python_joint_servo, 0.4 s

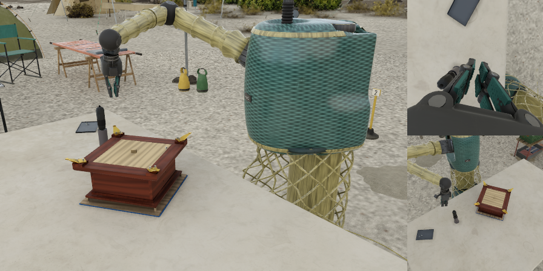R joints 123 52 60 110 -82 -90 139, 700 -312 237, 3 -23 -97, -100 -7 -1, 12. Torso joints 574. Base. Camera 788 1321 661, -27 -89 -37, -96 30 -1
arm.servo_j([2.140, 0.900, 1.043, 1.924, -1.432, -1.568, 2.419])
arm.gripper.move(0.012)
torso.move(0.574)
base.move(0.000, 0.000, 0.000)

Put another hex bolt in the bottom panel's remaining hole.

arm.servo_j([2.103, 0.905, 0.957, 1.804, -1.534, -1.590, 2.444])
torso.move(0.575)
